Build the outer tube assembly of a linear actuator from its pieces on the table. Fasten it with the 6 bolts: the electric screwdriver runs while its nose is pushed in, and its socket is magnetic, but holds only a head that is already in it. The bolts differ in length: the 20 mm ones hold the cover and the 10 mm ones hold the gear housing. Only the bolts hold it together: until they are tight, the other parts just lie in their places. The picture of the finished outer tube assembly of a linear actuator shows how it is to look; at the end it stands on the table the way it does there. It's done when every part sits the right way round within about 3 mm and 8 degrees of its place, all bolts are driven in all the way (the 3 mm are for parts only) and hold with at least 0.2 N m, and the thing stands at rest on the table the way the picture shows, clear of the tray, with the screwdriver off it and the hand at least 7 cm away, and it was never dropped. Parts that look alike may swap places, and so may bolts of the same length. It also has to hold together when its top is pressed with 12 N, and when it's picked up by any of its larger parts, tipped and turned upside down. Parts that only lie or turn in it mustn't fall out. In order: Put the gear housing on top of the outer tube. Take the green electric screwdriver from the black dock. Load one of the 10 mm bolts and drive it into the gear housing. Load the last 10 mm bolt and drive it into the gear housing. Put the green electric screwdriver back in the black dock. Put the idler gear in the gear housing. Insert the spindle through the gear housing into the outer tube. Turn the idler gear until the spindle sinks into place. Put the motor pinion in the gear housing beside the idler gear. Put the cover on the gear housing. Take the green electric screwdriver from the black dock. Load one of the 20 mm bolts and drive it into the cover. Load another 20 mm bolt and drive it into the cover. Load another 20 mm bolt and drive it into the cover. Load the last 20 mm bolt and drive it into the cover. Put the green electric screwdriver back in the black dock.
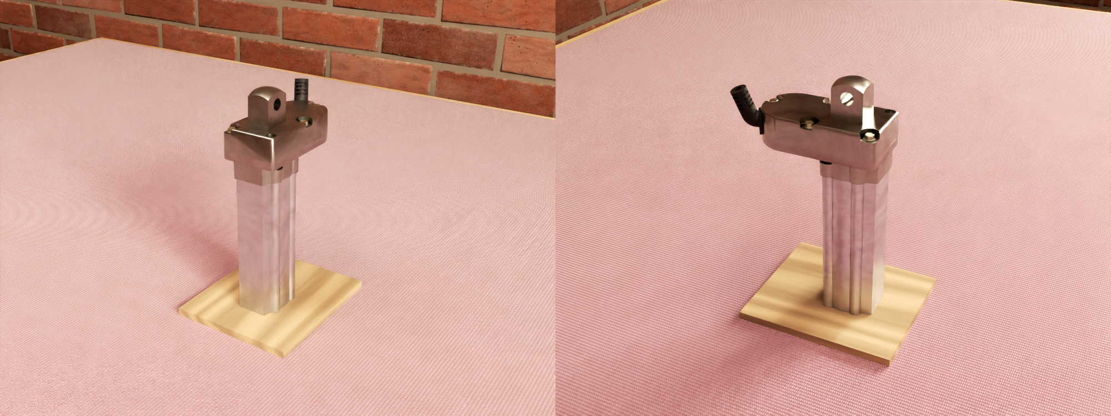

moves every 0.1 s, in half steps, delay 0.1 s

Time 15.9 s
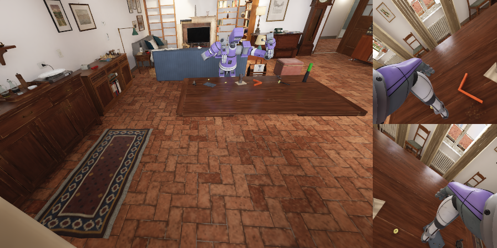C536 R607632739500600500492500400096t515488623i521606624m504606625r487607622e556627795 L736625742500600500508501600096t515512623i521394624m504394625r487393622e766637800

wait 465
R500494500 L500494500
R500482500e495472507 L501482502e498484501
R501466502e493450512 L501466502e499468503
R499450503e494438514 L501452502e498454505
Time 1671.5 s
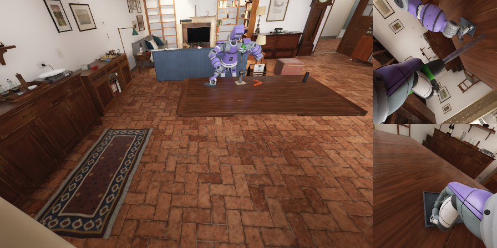C536 R575704730505598482405499469000t518540605i519554606m506545564r490542557e582628815 L653606727466510406594493466000t514461623i518453624m506460576r490462573e735640802

hold
hold
hold
Rt500504498i500497499
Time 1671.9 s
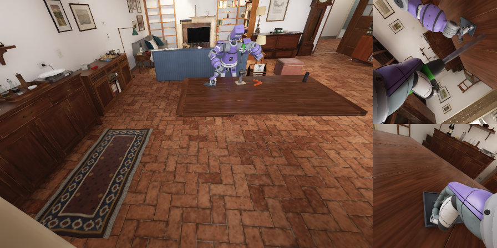C536 R575704730505598482405499469000t518540606i519554607m506545564r490543556e582628815 L653606727466510406594493466000t514461623i518453624m506460576r490462573e735640802

hold
hold
R500502500t501504498
hold
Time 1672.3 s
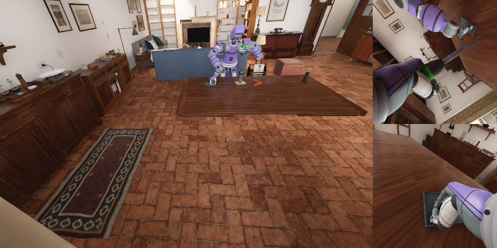C536 R575704730505598482405499469000t517540606i519554607m506545564r490543556e582628815 L653606727466510406594493466000t514461623i518453624m506460576r490462573e735640802

hold
hold
R500504500
hold
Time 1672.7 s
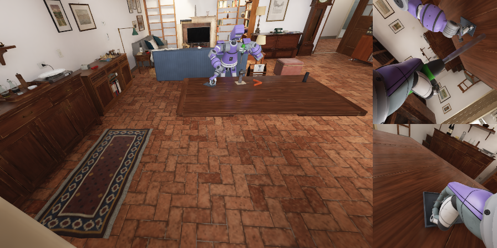C536 R575704730505598482405499469000t518541606i519554607m506545563r490543556e582628815 L653606727466510406594493466000t514461623i518453624m506460576r490462573e735640802

hold
hold
R500502500
hold
hold
R500504500
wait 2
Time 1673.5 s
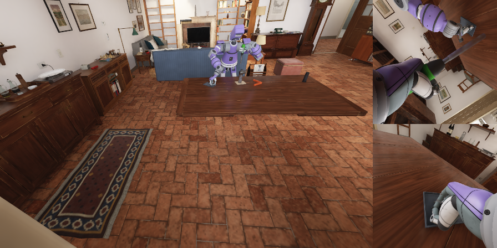C536 R575704730505598482405499469000t518541606i519554607m506545563r490543556e582628815 L653606727466510406594493466000t514461623i518453624m506460576r490462573e735640802

hold
hold
Re480572523
hold
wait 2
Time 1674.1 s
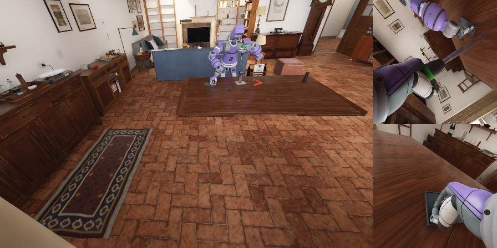C536 R576704730505598482405499468000t518541606i519554607m506545563r490543556e580635817 L653606727466510406594493466000t514461623i518453624m506460576r490462573e735640802

hold
hold
hold
hold
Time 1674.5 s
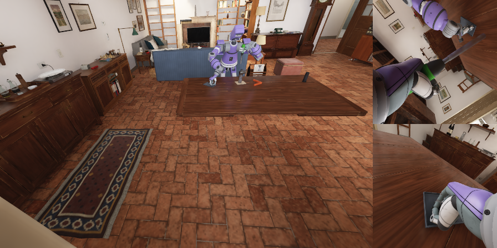C536 R575704730505598481405499469000t518541606i519554607m506545563r490543556e579637817 L653606727466510406594493466000t514461623i518453624m506460576r490462573e735640802

hold
hold
hold
hold
hold
hold
hold
hold
Rt500504498
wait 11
R501492502 L491500509
R501474502 L479498521
R500446500499500498500 L466498539
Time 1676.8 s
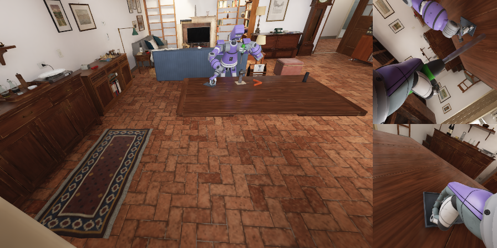C536 R575704730505598482405499469000t518541606i519554607m506545563r490543556e579636818 L653606727466510406594493466000t514461623i518453624m506460576r490462573e735640802

R504424503498498496500 L453500554
R515428508491492491500 L447510560
R527446514486484485500e447472537 L447520555502498499500
R535464516481480480500 L465530537
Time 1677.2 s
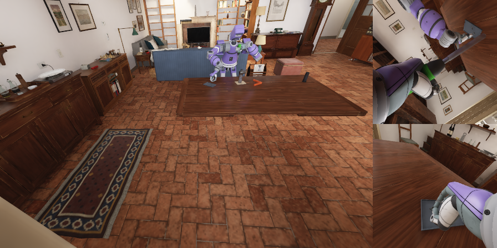C536 R577690730509597479406501467000t518541606i519554607m506545563r490543556e573631820 L643607737466510406594493466000t514461623i518453624m506460576r490462573e732642802

R537474517480478477500 L486536516
R537480517480478477500 L499528503
R537484517480478477500
R537484517480478477500
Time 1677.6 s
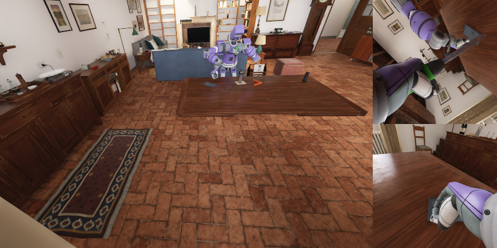C536 R585684734527591468413509452000t518541606i519554607m506545563r490543556e562629830 L639614742467510406594493467000t514461623i518453624m506460576r490462573e730647803

R537484515480478477500 L500500500
R537484515480478477500
R537484515480478477500
R537484515480478477500
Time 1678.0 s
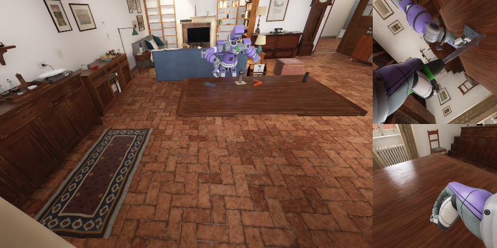C536 R594680737547579461424514437000t518541606i519554607m506545563r490543556e556631838 L639614742467510406594493466000t514461623i518453624m506460576r490462573e731648804

R537484515480478477500e482504531
R537484515480480477500
R539486516480480477500
R545484518477480476500i501496498
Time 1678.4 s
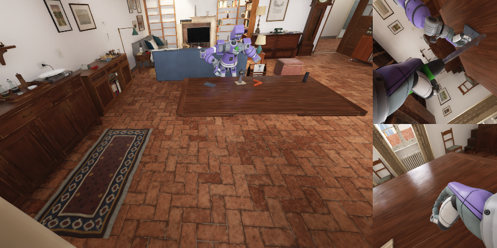C536 R603676740565564459437516424000t518541606i519554607m506545563r490543556e552632845 L639614742467510406594493466000t514461623i518453624m506460576r490462573e731647804

R547482519477482476500
R555480522478484473500
R561478524478486473500
R568476524478488473500
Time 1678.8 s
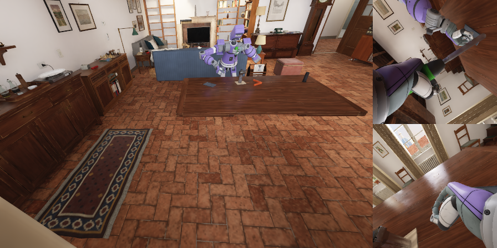C536 R614671744581544460451512414000t518541606i519554607m506545563r490543556e550637849 L639614742467510406594493466000t514461623i518453624m506460576r490462573e731647804

R573472526477490471500
R575470525479492470500
R579470528479492470500
R575472525477492471500
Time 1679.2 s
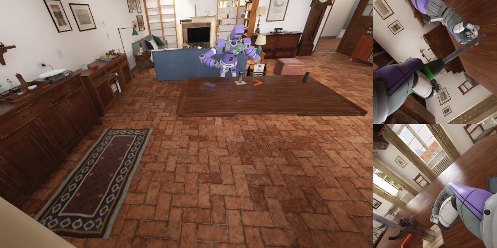C536 R629664750590520462460507409000t518541606i519554607m506545563r490543556e554651852 L639614742467510406594493466000t514461623i518453624m506460576r490462573e731647804

R569474522480494472500
R556478519484496477500
R543484515487496482500
R524492508
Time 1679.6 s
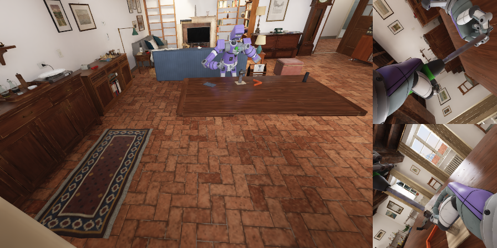C536 R644658755594498465465502406000t518541606i519554607m506545563r490543556e564669855 L639614742467510406594493466000t514461623i518453624m506460576r490462573e731647804

R510496502497500495500
R502498499499500498500
hold
hold
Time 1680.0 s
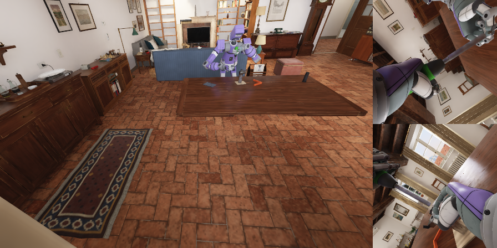C536 R647656756594492467467500406000t518541606i519554607m506545563r490543556e568674855 L639614742467510406594493466000t514461623i518453624m506460576r490462573e731647804

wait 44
Rt501503499
hold
hold
hold
R500500500496498500500 L500498500502504499500
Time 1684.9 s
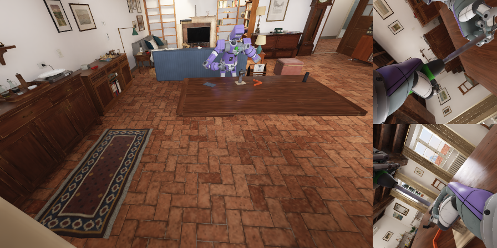C536 R647656756594492467467500406000t518541606i519554607m506545563r490543556e568674855 L639614742467510406594493466000t514461623i518453624m506460576r490462573e731647804

R502500499492494497500 L499500503502508499500
R502500499487488497500 L499500503501512497500
R500500500482486495500 L499500503501516497500
R499500498482486495500 L498498501502514499500
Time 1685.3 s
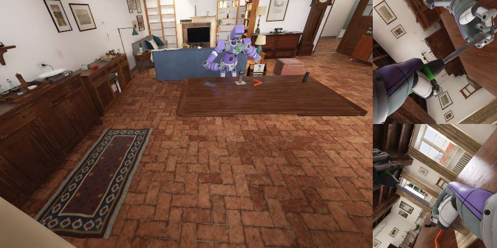C536 R647656756596489473472494404000t518541606i519553607m506545563r490543556e568673854 L638614742461511408591492460000t514461623i518453624m506460576r490462573e732647804

R501500497487488497500 L498498501502510499500
R501498497493492499500
hold
R501500502
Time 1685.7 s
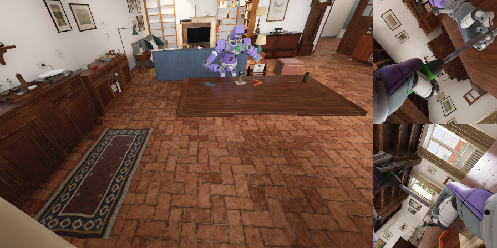C536 R647656756597485481479486403000t518541606i519553607m506545563r490543556e568673852 L638614743456511411589491455000t514461623i518453624m506460576r490462573e733645803

hold
hold
hold
hold
hold
hold
hold
Rt500503498
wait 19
R499498498497496499500
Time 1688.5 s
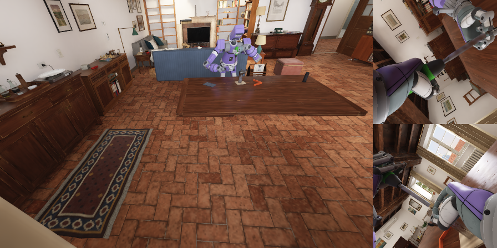C536 R647656756597485481479486403000t518541606i519553607m506545563r490543556e568673852 L638614743456511411589491455000t514461623i518453624m506460576r490462573e733645803

R499496498497494499500
R499494498
R499494498
R500496500
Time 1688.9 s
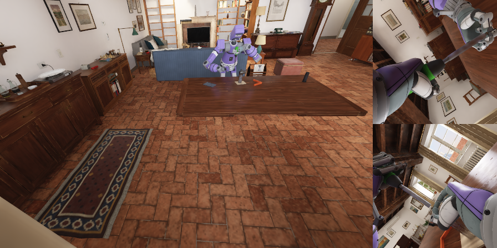C536 R647655756597484484481485403000t518541606i519553607m506545563r490543556e568671851 L638614743456511411589491455000t514461623i518453624m506460576r490462573e733645803

hold
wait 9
R500498500
R500496500
hold
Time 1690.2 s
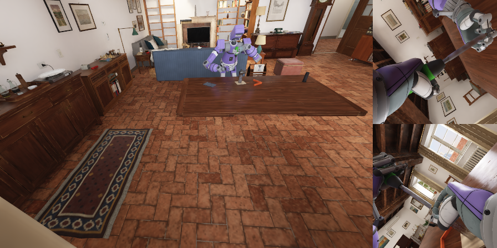C536 R647655756597484484481485403000t518541606i519553607m506545563r490543556e568671851 L638614743456511411589491455000t514461623i518453624m506460576r490462573e733645803

R498496501
hold
R500498500
hold
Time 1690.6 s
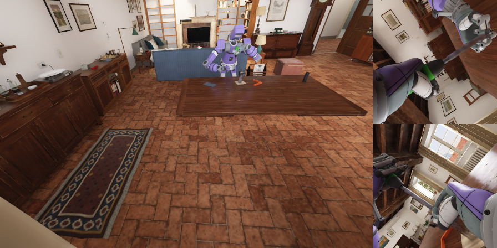C536 R647654756597484484481485403000t518541606i519553607m506545563r490543556e567671851 L638614743456511411589491455000t514461623i518453624m506460576r490462573e733645803

R500498500
hold
R500498500
hold
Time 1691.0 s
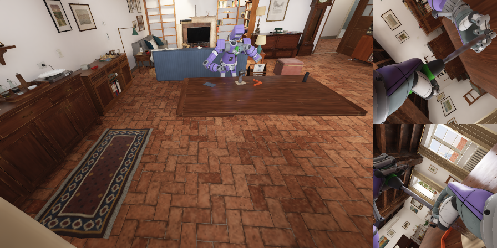C536 R647654756597484484481485403000t518541606i519553607m506545563r490543556e567670851 L638614743456511411589491455000t514461623i518453624m506460576r490462573e733645803

R501502502
R501504502
R500508500
R500512500
R500516500
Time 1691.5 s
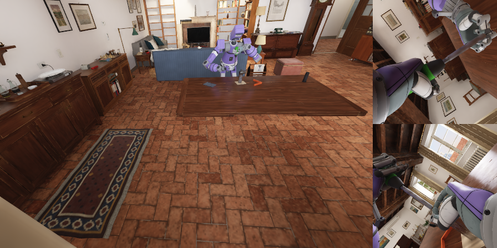C536 R647654756597484484481485403000t518541606i519553607m506545563r490543556e568671851 L638614743456511411589491455000t514461623i518453624m506460576r490462573e733646803

R500518500
R501512502
hold
R500498500500500500500
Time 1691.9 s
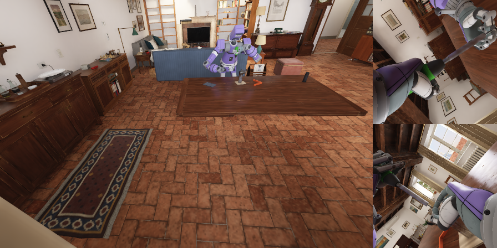C536 R647658756597484484481485403000t518541606i519553607m506545563r490543556e568672851 L638614743456511411589492455000t514461623i518453624m506460576r490462573e733646803

hold
Rm500500501r500500501
hold
hold
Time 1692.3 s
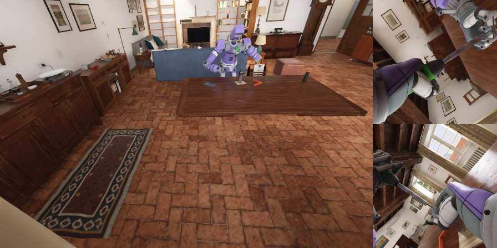C536 R647658756597485484481486403000t518542606i520552606m506545564r490543557e568672851 L638614743456511411589492455000t514461623i518453624m506460576r490462573e733645803

hold
Ri500498499
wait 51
Rt502503499
hold
